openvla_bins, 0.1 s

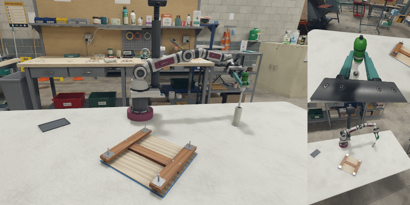R 497 -107 1012, 10 71 -70, -99 2 -12, 31. Camera 1278, 2 -93 -36

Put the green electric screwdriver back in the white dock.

128 137 132 128 128 128 0
